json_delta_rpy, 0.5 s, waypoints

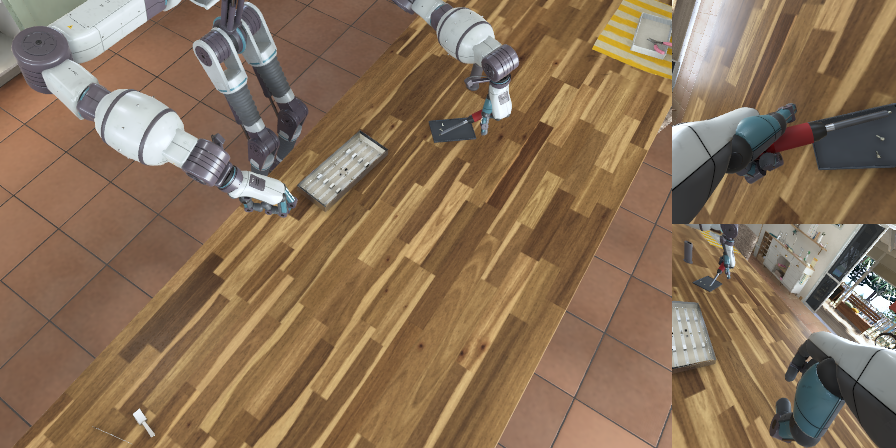R 558 -581 284, 0 0 -100, 86 51 0, 17, tips 25 32 133, 26 85 135, 9 55 93. L 802 260 76, -40 45 -80, -80 24 54, 0, tips 85 -117 98, 31 -41 84, 7 -42 72. Base. Camera 1125 -1093 1469, -30 42 -86, 82 58 0

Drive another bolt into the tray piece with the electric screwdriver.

{"right": {"position": {"x": -0.3, "y": -0.1, "z": 0.1}, "thumb": {"thumb_x": 0.0, "thumb_y": -0.2, "thumb_z": 0.0}, "index": {"index_x": 0.0, "index_y": 0.1, "index_z": 0.1}, "middle": {"middle_x": 0.0, "middle_y": -0.8, "middle_z": 0.3}}, "left": {"position": {"x": -3.0, "y": -12.2, "z": 20.5}, "rotation": {"roll": 0.3, "pitch": -0.4, "yaw": -0.5}, "thumb": {"thumb_x": -1.6, "thumb_y": 0.1, "thumb_z": 1.1}, "index": {"index_x": 0.5, "index_y": -1.3, "index_z": -4.8}, "middle": {"middle_x": -0.7, "middle_y": -5.2, "middle_z": -1.8}}, "base": {"forward": 0.0, "left": -0.1, "turn_left": 0.0}}
